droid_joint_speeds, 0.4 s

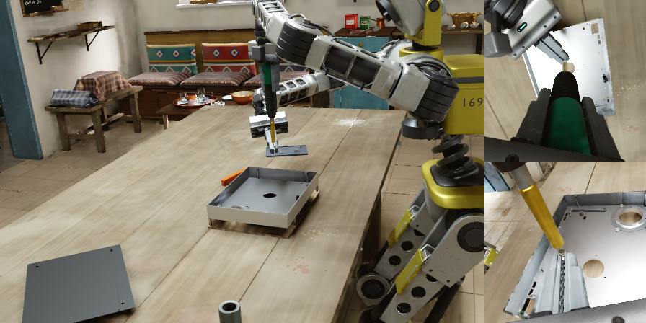R joints 65 48 -76 91 -46 64 -75, 423 -74 150, -23 85 -47, 97 22 -9, 2. L joints 114 0 -87 71 -68 100 -57, 422 -62 333, 0 0 -100, -76 64 0, 31. Torso joints 370. Base. Camera 238 1359 647, 18 -92 -34, -98 -16 -7

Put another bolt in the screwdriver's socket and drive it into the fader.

[0.00, 0.00, 0.00, 0.00, 0.00, 0.00, 0.01, 1.00, -0.02, 0.01, -0.01, 0.02, -0.01, -0.02, 0.01, 1.00, 0.000, 0.000, 0.000, 0.000]
